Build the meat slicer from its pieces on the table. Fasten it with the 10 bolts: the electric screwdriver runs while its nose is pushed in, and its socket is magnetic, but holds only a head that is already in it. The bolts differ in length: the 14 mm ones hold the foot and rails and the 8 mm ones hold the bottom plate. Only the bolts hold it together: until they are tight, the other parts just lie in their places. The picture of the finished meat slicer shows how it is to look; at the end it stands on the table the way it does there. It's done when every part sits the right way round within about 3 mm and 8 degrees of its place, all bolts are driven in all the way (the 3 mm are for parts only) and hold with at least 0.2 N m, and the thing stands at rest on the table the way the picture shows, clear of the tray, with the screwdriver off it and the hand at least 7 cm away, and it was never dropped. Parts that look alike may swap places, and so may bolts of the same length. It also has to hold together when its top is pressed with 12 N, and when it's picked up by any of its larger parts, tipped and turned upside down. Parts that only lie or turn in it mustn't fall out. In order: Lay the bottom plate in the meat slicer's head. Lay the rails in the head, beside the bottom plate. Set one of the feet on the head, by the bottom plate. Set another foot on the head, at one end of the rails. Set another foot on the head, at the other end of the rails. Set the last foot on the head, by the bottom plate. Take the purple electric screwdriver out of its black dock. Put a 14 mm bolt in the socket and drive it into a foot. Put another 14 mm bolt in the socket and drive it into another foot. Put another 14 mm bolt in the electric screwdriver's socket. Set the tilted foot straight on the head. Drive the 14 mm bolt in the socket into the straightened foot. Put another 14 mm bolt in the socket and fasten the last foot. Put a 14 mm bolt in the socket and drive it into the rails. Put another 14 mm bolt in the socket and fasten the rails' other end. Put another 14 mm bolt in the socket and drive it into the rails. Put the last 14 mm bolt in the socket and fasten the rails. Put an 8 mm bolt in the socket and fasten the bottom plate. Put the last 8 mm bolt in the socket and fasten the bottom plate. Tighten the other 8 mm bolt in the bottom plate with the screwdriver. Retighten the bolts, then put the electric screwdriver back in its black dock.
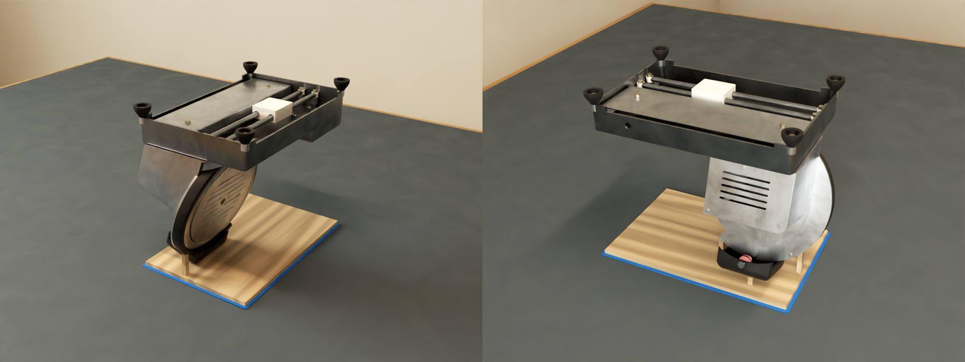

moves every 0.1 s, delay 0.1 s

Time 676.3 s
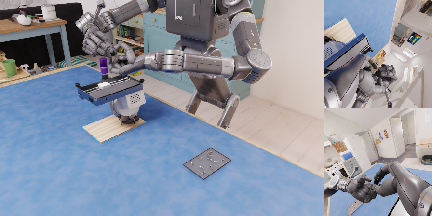C529 R453568472575548455463475411013t515533625i523562625m507562625r490542557l478541552e426568591 L454568471425452546554416501018t517476606i517430607m506457574r490460564l479461557e579581473

Lr500500502
Ll500500501
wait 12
Rm499496499
hold
hold
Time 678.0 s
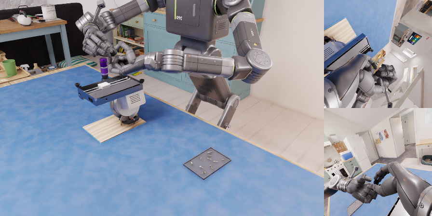C529 R453568472575548455463475411013t515533624i523562625m506562625r490542557l478541552e426568591 L454568471425452546554416501018t517476606i517430607m506456574r490460566l479461559e579581473

hold
R500498502 L501499501
R498497503 L503501500
R496497504 L507503498
R494497505500500501500 L511506495
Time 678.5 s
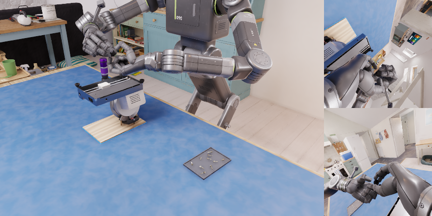C529 R453567472575548455463475411013t515533624i523562625m506561625r490542557l478541552e426568592 L454568471425452546554416501018t517476606i517430607m506456574r490460566l479461559e579581473

R493498506501500502500 L515507492498501500500
R494499506502499503500 L519509491494502500500
R495500505503499504500 L521509491489504501500
R496502504503499506500 L521507491481507501500
